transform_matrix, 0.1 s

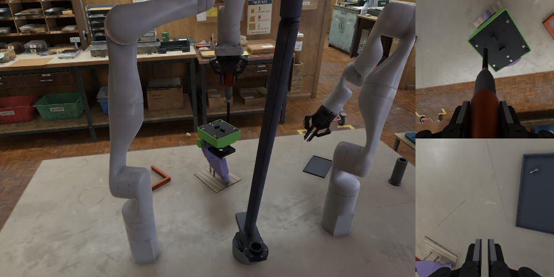R 435 -387 151, 9 45 -89, -65 -65 -39, 7. L 383 -14 463, 33 -7 -94, 18 98 -1, 34. Camera -644 199 813, 86 -11 -50, -14 -99 -3
right matrix: 0.751 -0.654 0.094 0.435 -0.619 -0.646 0.447 -0.387 -0.231 -0.394 -0.890 0.151; gripper: 0.007
left matrix: -0.928 0.179 0.328 0.383 0.165 0.984 -0.070 -0.014 -0.335 -0.011 -0.942 0.463; gripper: 0.034

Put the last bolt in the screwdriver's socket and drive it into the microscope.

right matrix: 0.573 -0.814 0.088 0.443 -0.768 -0.497 0.405 -0.407 -0.286 -0.300 -0.910 0.136; gripper: 0.008
left matrix: -0.927 0.179 0.328 0.383 0.165 0.984 -0.071 -0.014 -0.336 -0.012 -0.942 0.464; gripper: 0.000
